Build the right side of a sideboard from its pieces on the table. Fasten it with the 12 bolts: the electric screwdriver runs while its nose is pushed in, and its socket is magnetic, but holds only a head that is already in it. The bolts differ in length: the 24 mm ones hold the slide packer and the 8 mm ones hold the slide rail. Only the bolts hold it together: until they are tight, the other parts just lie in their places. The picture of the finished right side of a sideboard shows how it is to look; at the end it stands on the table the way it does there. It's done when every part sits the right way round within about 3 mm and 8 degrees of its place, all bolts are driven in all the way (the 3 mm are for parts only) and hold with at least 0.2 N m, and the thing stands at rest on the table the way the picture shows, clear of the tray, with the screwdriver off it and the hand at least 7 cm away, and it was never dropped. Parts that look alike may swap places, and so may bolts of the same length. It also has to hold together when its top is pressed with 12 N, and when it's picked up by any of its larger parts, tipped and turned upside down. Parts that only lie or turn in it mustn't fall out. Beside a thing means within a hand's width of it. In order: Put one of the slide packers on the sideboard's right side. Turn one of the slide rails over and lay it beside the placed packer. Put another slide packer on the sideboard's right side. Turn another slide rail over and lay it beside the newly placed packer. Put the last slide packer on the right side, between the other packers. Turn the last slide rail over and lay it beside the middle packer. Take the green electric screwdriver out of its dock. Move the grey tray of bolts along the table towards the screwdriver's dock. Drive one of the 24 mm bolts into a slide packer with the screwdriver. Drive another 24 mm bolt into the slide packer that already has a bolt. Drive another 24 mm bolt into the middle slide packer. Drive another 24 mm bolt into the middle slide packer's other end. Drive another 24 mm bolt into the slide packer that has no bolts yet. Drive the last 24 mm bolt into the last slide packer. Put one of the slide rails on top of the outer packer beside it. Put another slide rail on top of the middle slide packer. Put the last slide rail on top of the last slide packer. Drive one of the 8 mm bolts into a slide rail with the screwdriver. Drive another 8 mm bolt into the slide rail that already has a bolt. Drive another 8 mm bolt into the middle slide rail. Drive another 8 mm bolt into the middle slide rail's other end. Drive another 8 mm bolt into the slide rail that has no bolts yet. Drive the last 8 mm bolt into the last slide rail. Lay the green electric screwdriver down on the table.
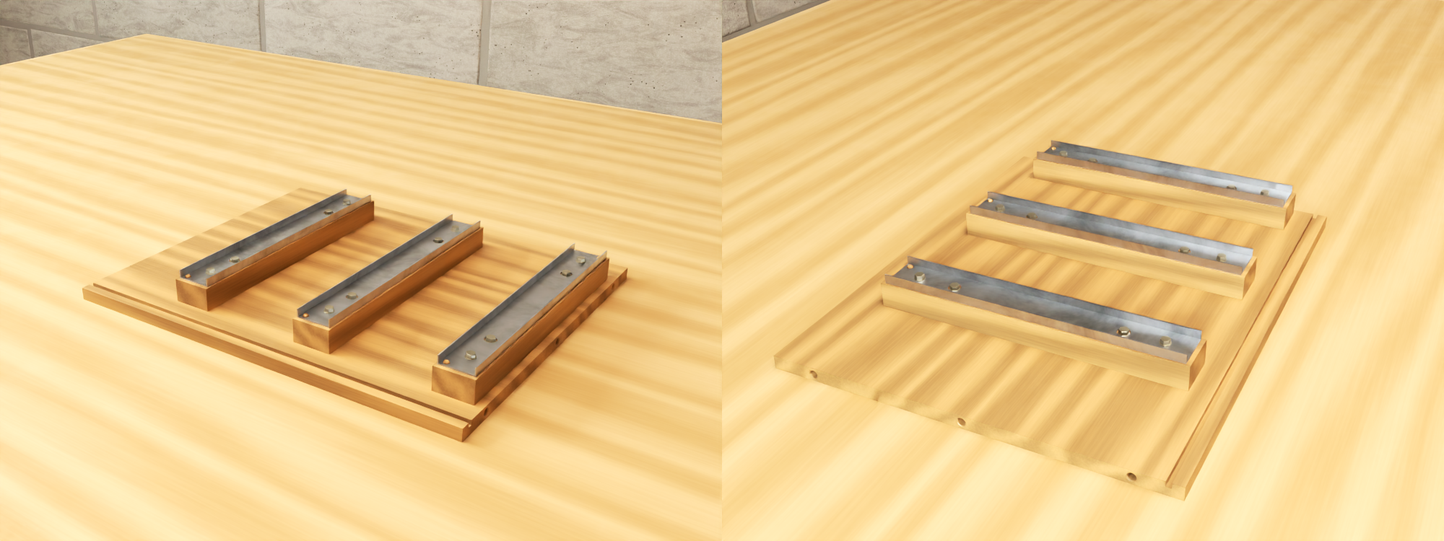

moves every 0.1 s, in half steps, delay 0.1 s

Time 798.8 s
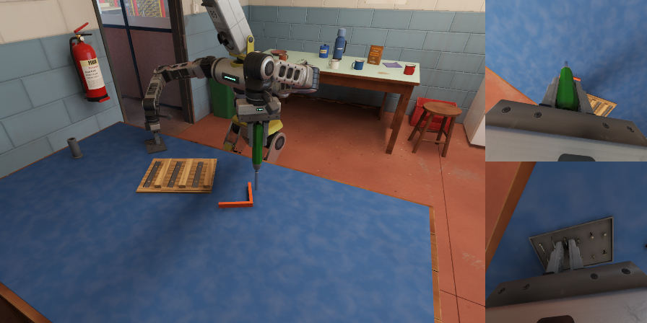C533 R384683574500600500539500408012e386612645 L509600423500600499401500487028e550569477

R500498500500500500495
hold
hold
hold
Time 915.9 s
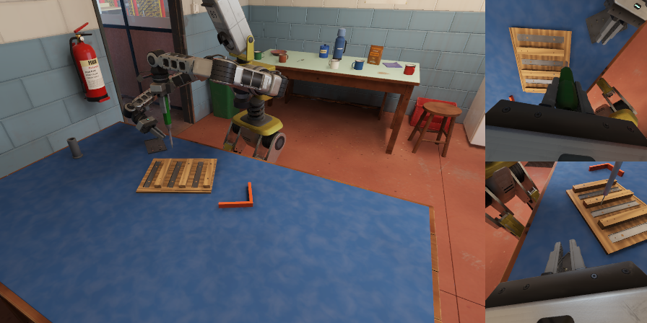C533 R397668562575559471479479404013e389624642 L417619529500600499520501598028e482569499

R467520548504470556500 L537510416
R465520547506470558500 L537512416
R464516548507470556500 L537512416
R463516547506470555500 L539510417
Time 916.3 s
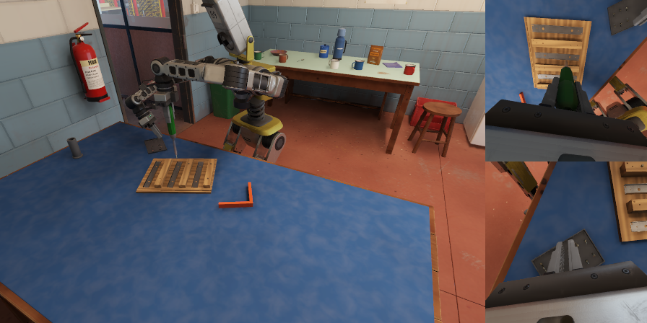C533 R390673573547587488511481402009e389618647 L425622510500600500520500598028e493571488

R462516544506472555500 L539510417
R468512538504476548500 L534510429
R475508529503480537500 L525506445
R484506518503488521500 L513502466
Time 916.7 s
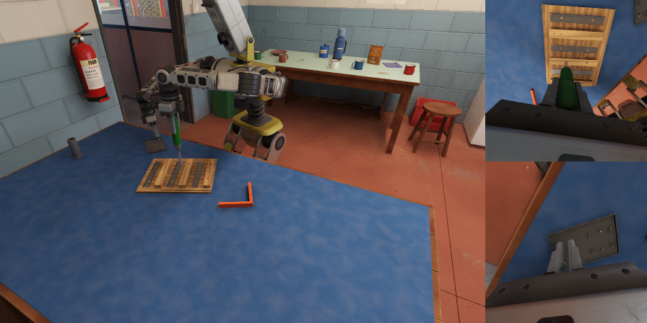C533 R382676582510599498536494407009e390613654 L433625493500600500520500598028e504574481

R494502508501496508500 L505500485
hold
hold
hold
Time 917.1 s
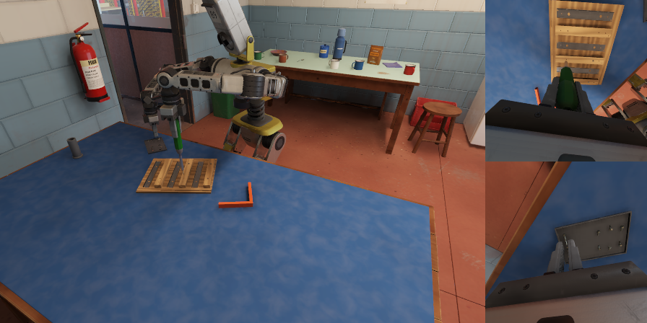C533 R380677585500600499542499409009e391612656 L435625488500600499520500598028e506575479

hold
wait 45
R500506500502500501500 L500502500
R498518499 L499510502
R497524497 L499516502
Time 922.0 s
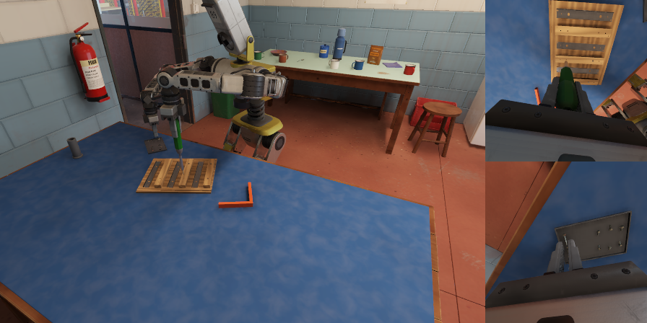C533 R380677585500600500542499409009e391613656 L435626488500600499520501598028e506575479

R498522499 L499518502
R500516500 L500516500e500500500
R500512500 L500510500
R500508500 L500504500
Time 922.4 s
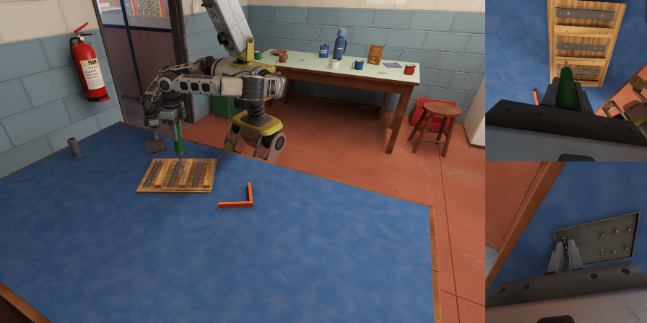C533 R379682584500600500542500409009e391614655 L435630489500600500520500598028e506576479

R502506501 L500504500
L500504500
R499502502 L502506501
L503506500
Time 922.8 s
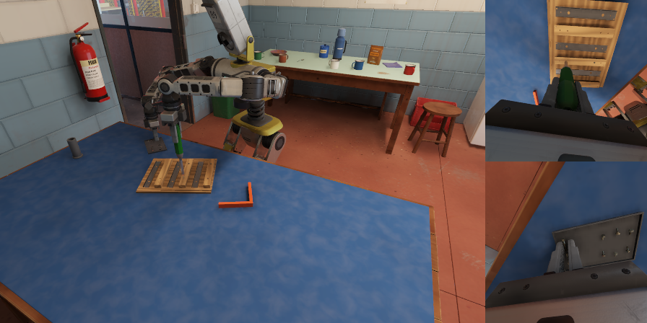C533 R380683584500600500542500409009e391615655 L434631489500600500520500598028e506576479

L501506498
L500504500
L500504500
hold
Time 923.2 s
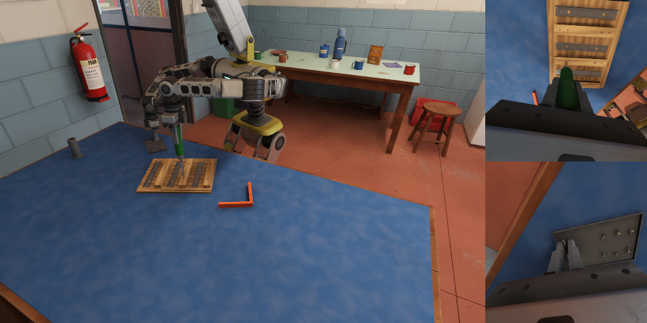C533 R380683584500600500542500409009e391615655 L435633488500600500520500598028e506577479

hold
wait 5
R499500502500500500503
R499500502500500500503
R499498504500500500496
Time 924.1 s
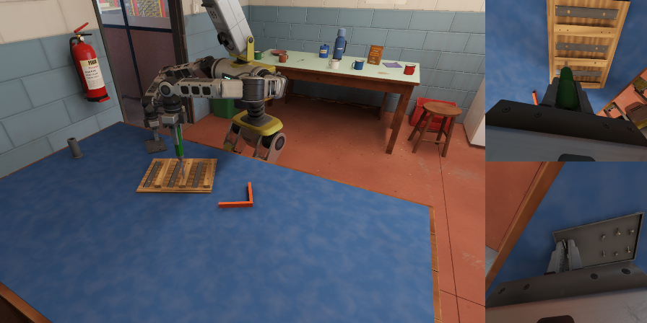C533 R380683584501600499542499409011e391615655 L435633488500600500520500598028e506577478

R502498504
R506500502
R506500502
R504502501
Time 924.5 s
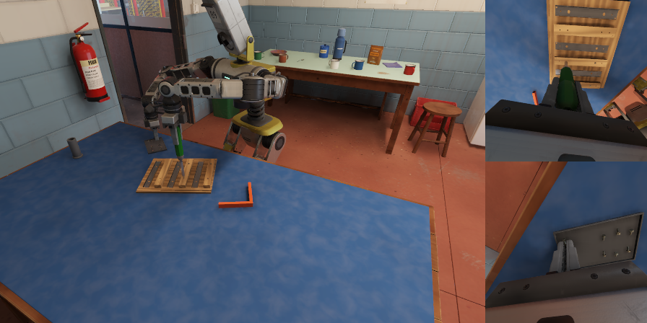C533 R380683585500600499541499409004e391614656 L435633488500600500520500598028e506577478

R504502501
R504504501
hold
hold
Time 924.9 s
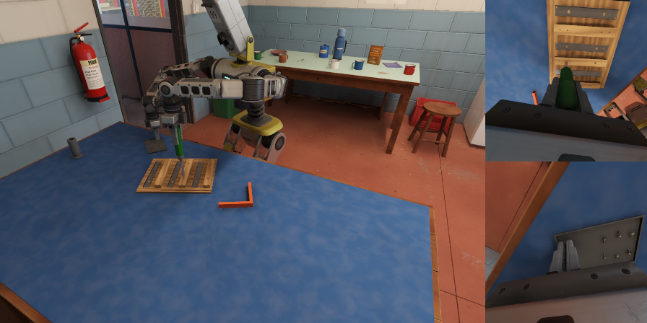C533 R381683585500600499541499409004e391614656 L435633488500600500520500598028e506577478

R501502498500500500495
hold
hold
hold
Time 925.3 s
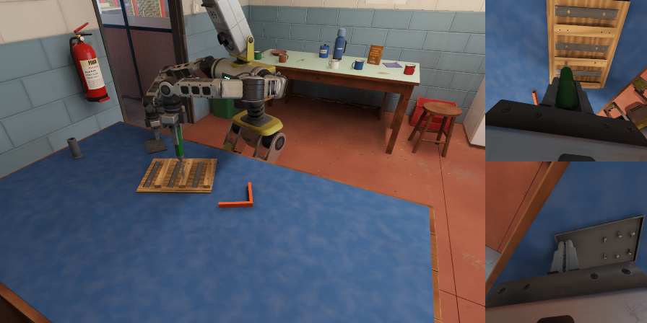C533 R381683585500600500541500409002e391614656 L435633488500600500520500598028e506577478

hold
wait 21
R500494500 L500500500
R502476501 L500506500
R504458495501504493500 L500510500
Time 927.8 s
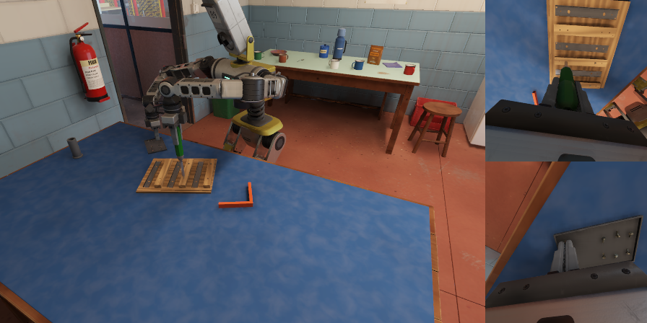C533 R381682585500600499542499409002e391614656 L435634488500600500520500598028e506577478

R518454482500512476500e490488487 L500512500
R533460465497520461500 L500512500
R540472453495526451500 L500510500
R544484448494530445500 L500512500
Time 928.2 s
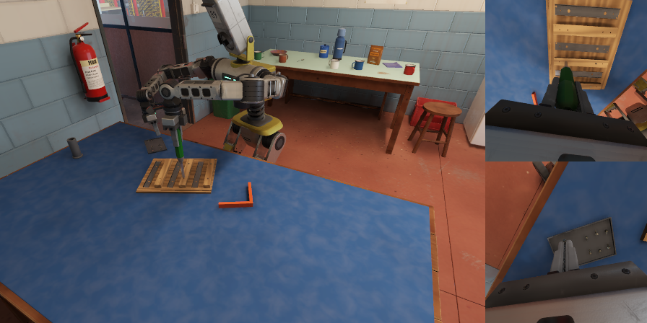C533 R386673580521598497530490405002e389612653 L435636489500600499520501598028e506578478

R544486445494530442500 L500514500
R542486444494530442500 L500514500
R540486444494530442500
R540484444494530442500
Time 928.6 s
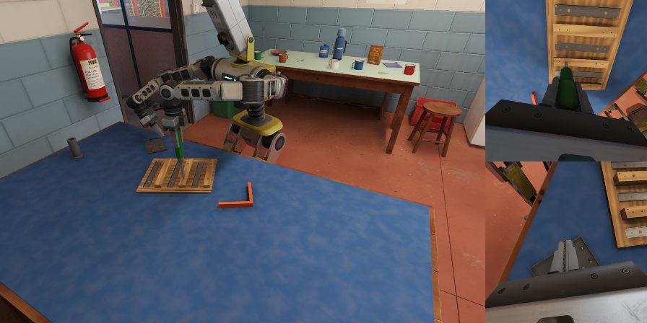C533 R395670568559579484501479402002e388618645 L435636489500600499520501598028e506579478

R538482443494530442500
R537482445496530444500
R534480445494530445500
R531480445494530445500 L500512500
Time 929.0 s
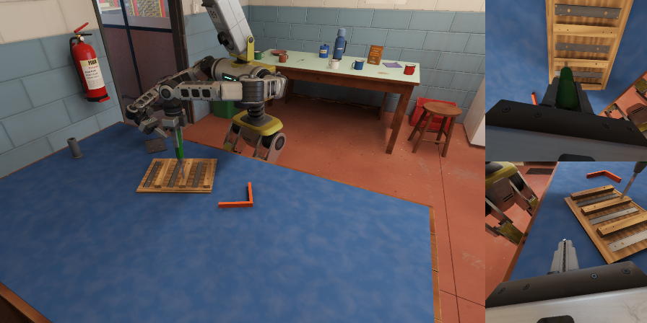C533 R404666556581547465470482406002e389626640 L435636489500600499520501598028e506579478

R531480445496530444500
R529480451494528448500
R520486462495522459500
R512492474498514475500
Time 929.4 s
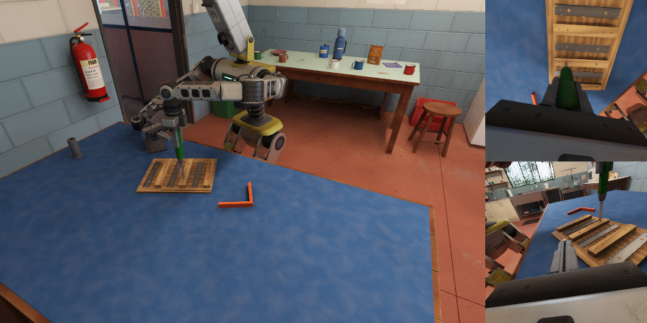C533 R410661545583512446446496416002e394635638 L435637489500600499520501598028e506579478

R506496487499506489500
R501498498500502497500
R500500500
hold
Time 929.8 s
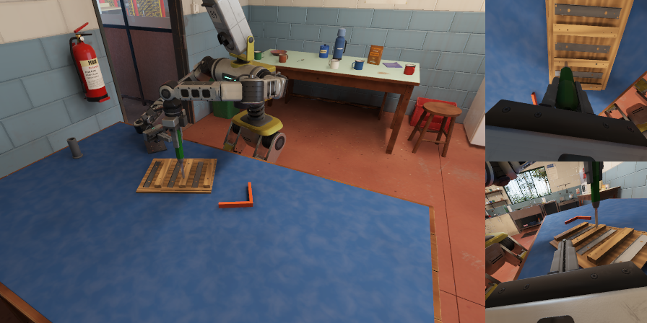C533 R411661543581505442442500419002e396638637 L435637489500600499520501598028e506579478

L501512498
hold
hold
hold
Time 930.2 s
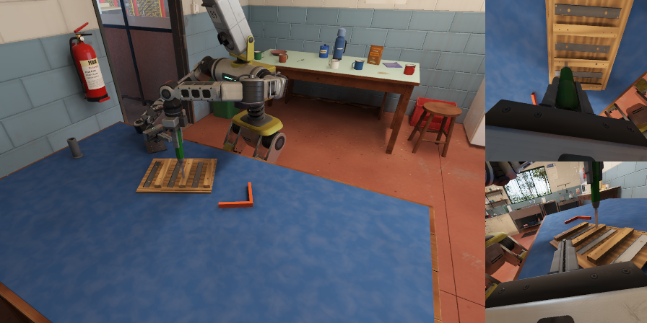C533 R411661543581505442442500418002e396638637 L435637489500600499520501598028e506579478

L500512500
hold
hold
hold
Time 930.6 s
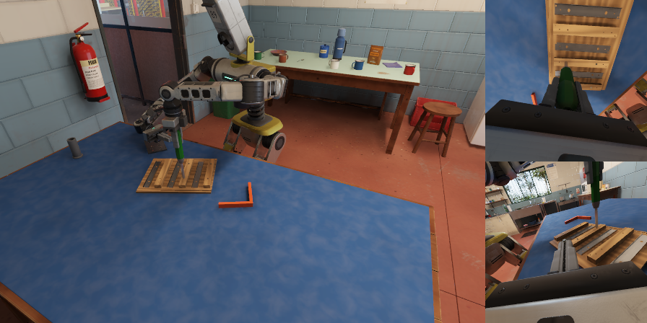C533 R411661543581505442442500418002e396638637 L435637489500600499520501598028e506579478

hold
hold
hold
hold
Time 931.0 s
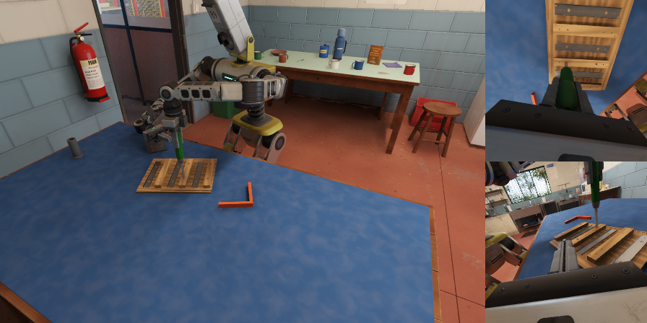C533 R411661543581505442442500418002e396638637 L435637489500600499520501598028e506579478

hold
L500512500
hold
hold
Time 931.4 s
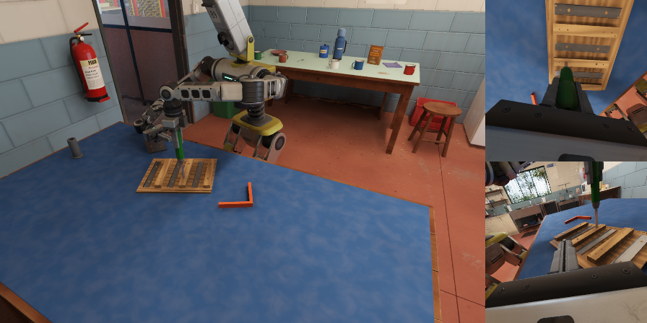C533 R411661543581505442442500418002e396638637 L435637489500600499520501598028e506579478

hold
hold
hold
hold
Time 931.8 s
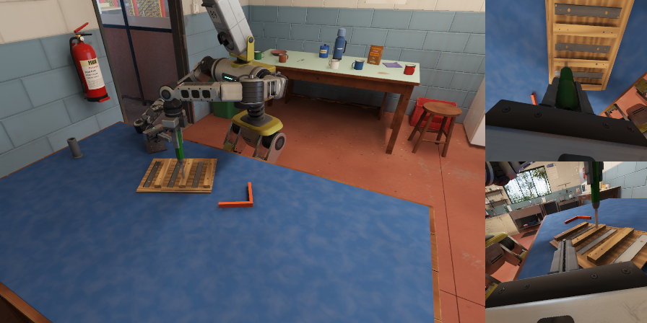C533 R411661543581505442442500418002e396638637 L435637489500600499520501598028e506579478

L500512500
hold
hold
hold
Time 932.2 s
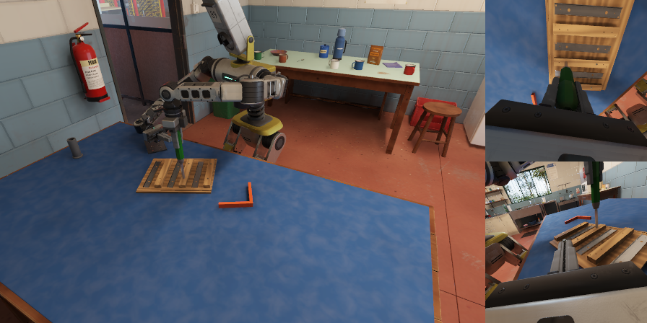C533 R411661543581505442442500418002e396638637 L435638489500600499520501598028e506579478

hold
hold
hold
hold
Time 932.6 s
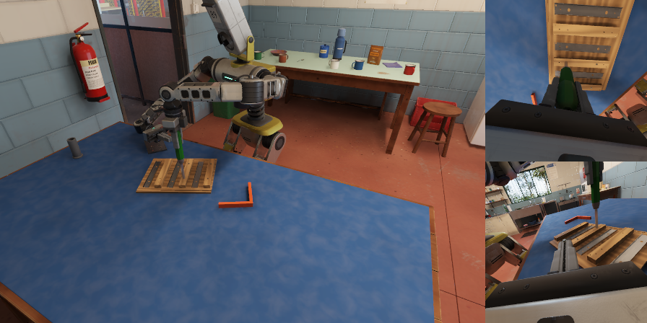C533 R411661543581505442442500418002e396638637 L435638489500600499520501598028e506579478

hold
L500512500
hold
hold
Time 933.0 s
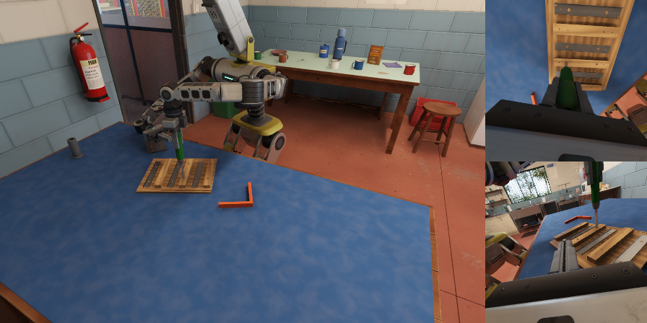C533 R411661543581505442442500418002e396638637 L435638489500600499520501598028e506579478

hold
hold
hold
hold
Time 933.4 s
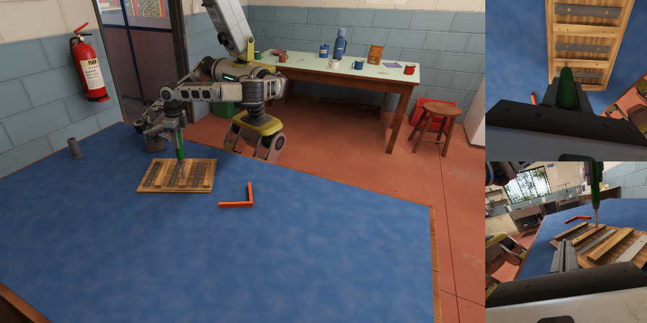C533 R411661543581505442442500418002e396638637 L435638489500600499520501598028e506579478

hold
hold
hold
hold
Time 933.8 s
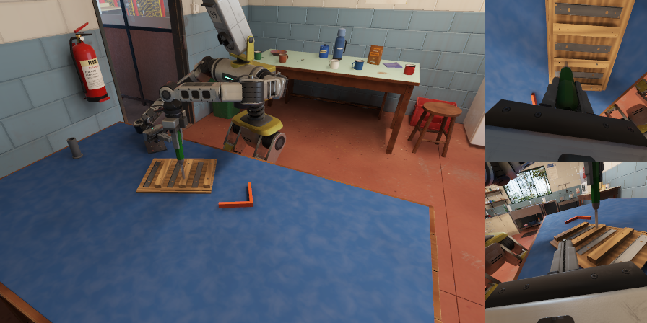C533 R411661543581505442442500418002e396638637 L435638489500600499519501598028e506579478

hold
L500508500
L500498500500494500500
L502490501500490500500
L500488500
L500486500
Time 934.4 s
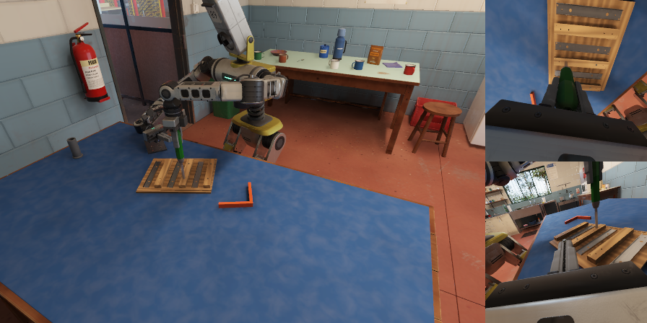C533 R411661542581505442442500418002e396638637 L435637489500600499516501599028e506579478

L500486500
hold
hold
hold
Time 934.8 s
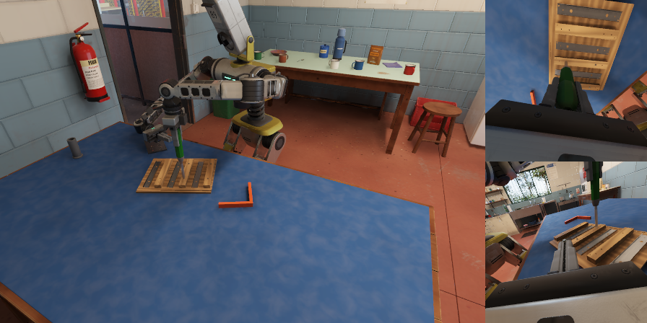C533 R411661542581505442442500418002e396638637 L435635489500600499515501599028e506578478

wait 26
L500484503
L500468503
L490456521
L480456546
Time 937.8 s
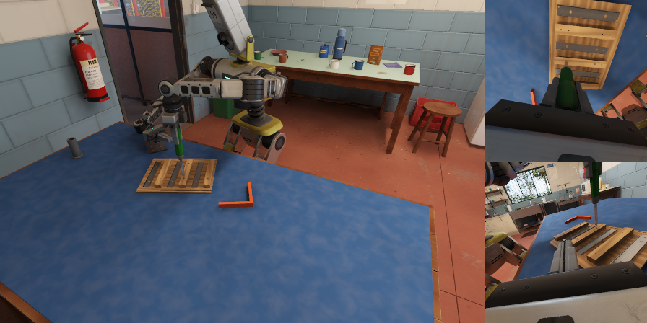C533 R411661542581505442442500418002e396638637 L435632489500600499515501599028e506577479

L469462568500502500500
L465470578
L464474582500502500500
L464474582
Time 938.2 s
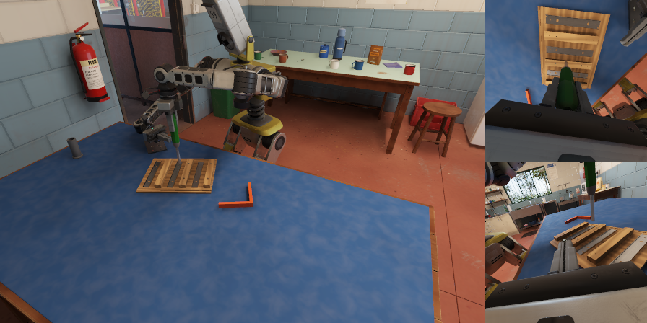C533 R411661542581505442442500418002e396638637 L429624502500600499516501599028e498572484

L464474582502502501500
L464474582502502501500
L465476581500502500500e455480553
L466476584500502500500
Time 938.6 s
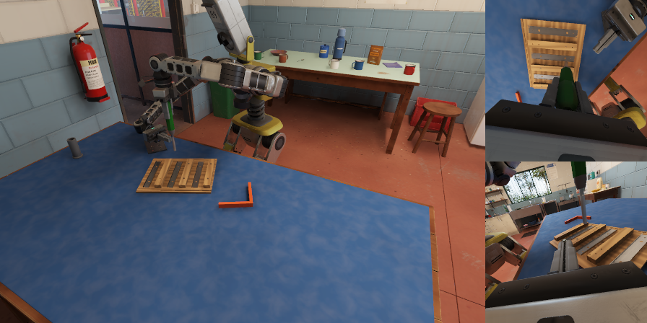C533 R411661542582505442442500418002e396638637 L421619520500600500517500598028e487569494

L465474581499502502500
L467474579
L472486563500502500500
L482500540
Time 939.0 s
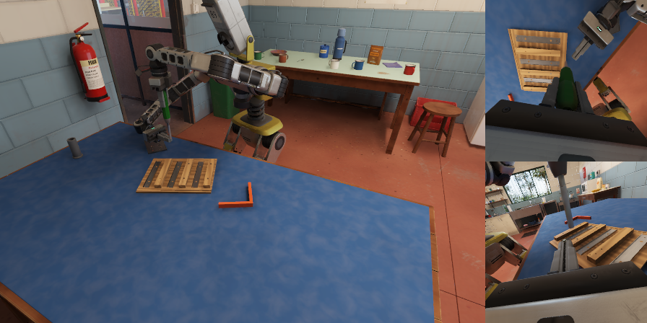C533 R411661542582505442442500418002e396638637 L413614538500600499519501598028e477566507

L491504516
R500500500 L497502503
hold
hold
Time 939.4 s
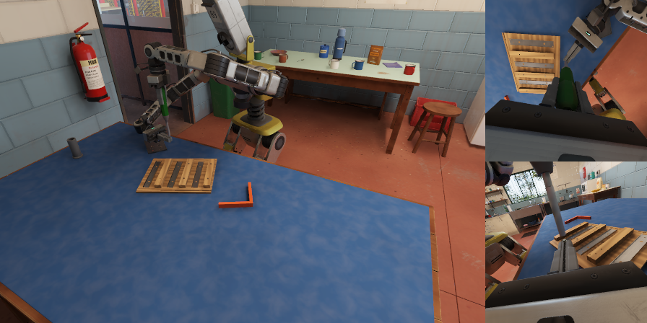C533 R411661542582505442442500418002e396638637 L410614543500600499519501598028e474566512

L500498500
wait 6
L500504500
L501510498
L501512498502500501500
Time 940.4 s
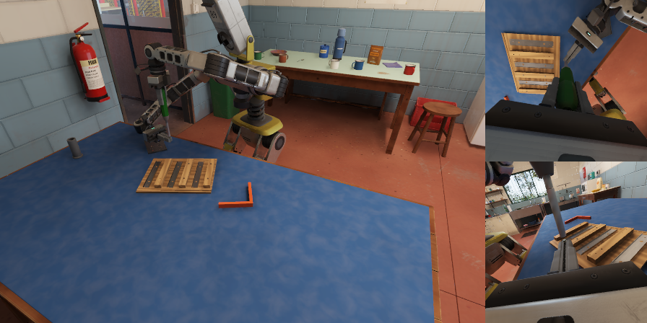C533 R411661543581505442442500418002e396638637 L410615543500600499520501598028e474567512

L500510500
L498504499
L498502496
L503502497
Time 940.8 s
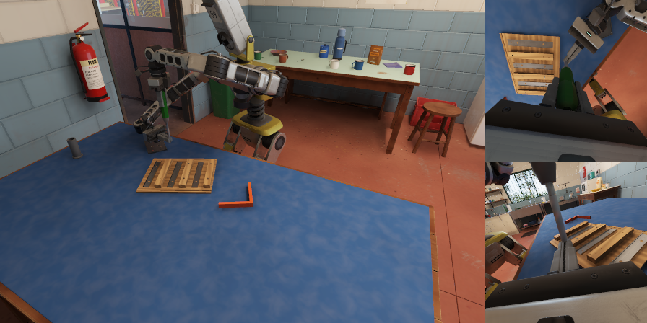C533 R411661543581505442442500418002e396638637 L410617543500600500520500598028e474568511

R500496500498500499500 L507500501
L503500505
L498500506
L496502502
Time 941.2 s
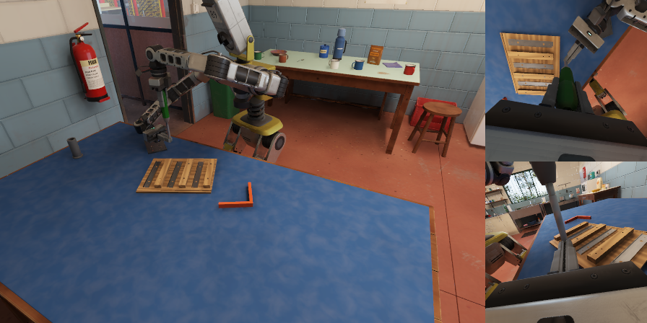C533 R411661543581505442442500418002e396638637 L411617543499600499519501598028e475567510

L495502496
L501500496500500500500
L507500498
L506500502
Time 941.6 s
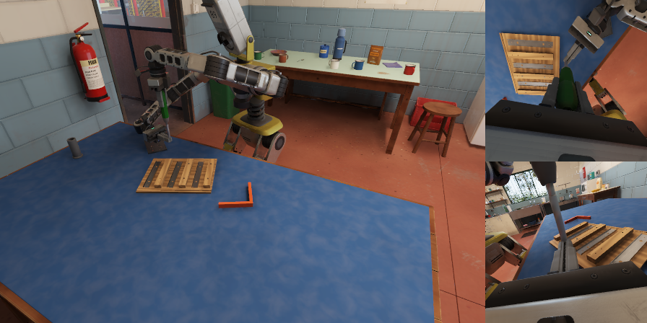C533 R411661543581505442442500419002e396638637 L410617543500600500520500598028e474568511

R500498500 L500500506
L496502505500488497500
L498502499501472498500
L501502496500464500500
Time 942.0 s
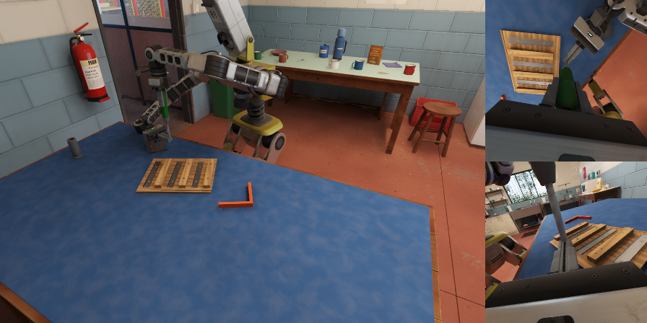C533 R411661543582505442442500418002e396638637 L410617544500600499513501599028e474567511

L501502498500462500500
L500502500500462500500
L500502500500462500500
L500502500500462500500
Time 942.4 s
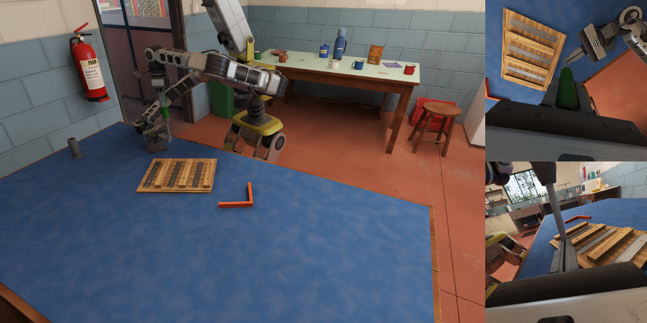C533 R411661542581505442442500418002e396638637 L410617543500600500484500599028e475567511

L500502500500462500500
L500502500500462500500
L500502500500462500500
L500502500500464500500
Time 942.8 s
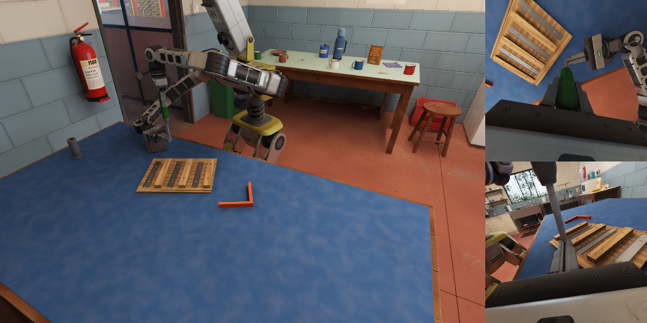C533 R411661542581505442442500418002e396638637 L410617543500600500456500590028e475565512

L502502501500464500500
L502502501500462500500
L500500500500462500500
L500500500500462500500
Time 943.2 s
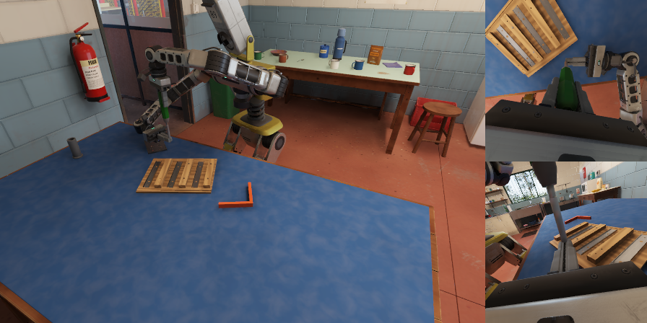C533 R411661543582505442442500418002e396638637 L410617543500600499433500574028e475564512

L500500500500464500500
L500500500500476500500
hold
hold
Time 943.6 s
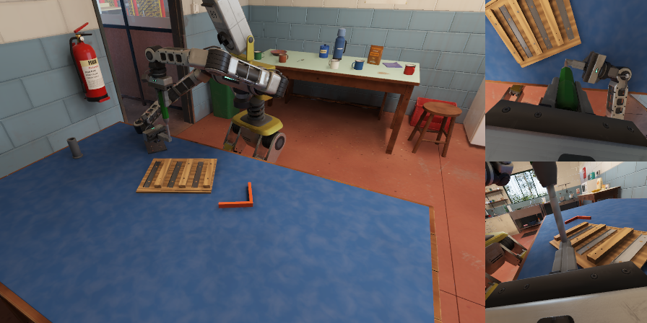C533 R411661543582505442442500418000e396638637 L410617543500600500418500558028e476563512

hold
hold
hold
hold
hold
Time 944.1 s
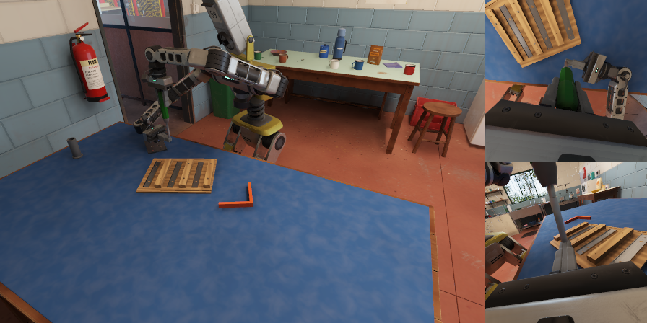C533 R411661542581505442442500418000e396638637 L410617543500600499419500558028e476563513

hold
hold
hold
hold
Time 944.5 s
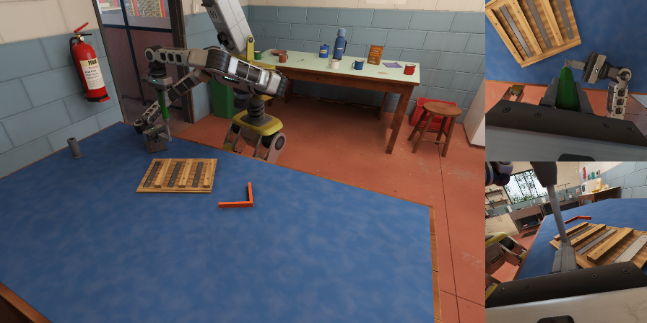C533 R411661543581505442442500418000e396638637 L410617543500600500419500558028e476563513

hold
hold
hold
hold
hold
